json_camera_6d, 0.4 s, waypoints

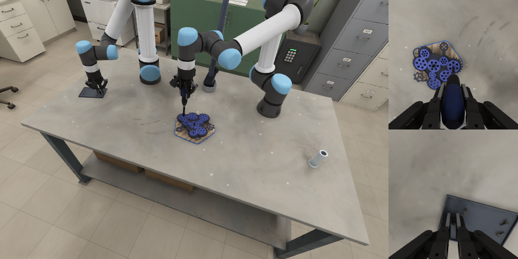R -595 -247 1184, -8 66 75, -96 16 -24, 8. L -47 -182 938, -7 66 75, -78 -51 37, 30. Camera 796, 7 -66 -75
{"right": {"position": [-0.595, -0.247, 1.184], "rotation": [0.278, 0.734, -0.620, -0.958, 0.161, -0.239], "gripper": 0.008}, "left": {"position": [-0.047, -0.182, 0.938], "rotation": [-0.622, 0.556, -0.551, -0.779, -0.507, 0.368], "gripper": 0.030}}

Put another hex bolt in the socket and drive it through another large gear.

{"right": {"position": [-0.595, -0.245, 1.184], "rotation": [0.278, 0.734, -0.619, -0.957, 0.160, -0.240], "gripper": 0.009}, "left": {"position": [-0.047, -0.181, 0.939], "rotation": [-0.622, 0.556, -0.551, -0.779, -0.507, 0.368], "gripper": 0.020}}
